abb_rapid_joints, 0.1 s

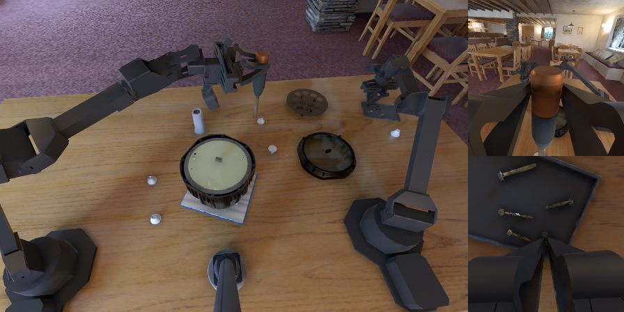R joints -22 57 37 0 85 -25, 602 -691 15, 1 0 -100, -5 100 0, 2. L joints 54 26 59 69 31 111, 366 -122 381, 12 -99 -10, -99 -12 0, 31. Head -6 54. Camera -87 -8 659, 58 -6 -81, -11 -99 0
T_ROB_R: MoveAbsJ [-22.3,57.1,37.1,0.3,85.2,-25.1], vmax, fine, tool0;
T_ROB_R: g_MoveTo 1.7;
T_ROB_L: MoveAbsJ [54.3,25.5,59.0,68.6,30.8,111.1], vmax, fine, tool0;
T_ROB_L: g_MoveTo 30.6;
Set_head [-6.1,54.1];

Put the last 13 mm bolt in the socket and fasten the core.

T_ROB_R: MoveAbsJ [-22.3,57.1,37.1,0.3,85.4,-25.1], vmax, fine, tool0;
T_ROB_R: g_MoveTo 0.4;
T_ROB_L: g_MoveTo 25.6;
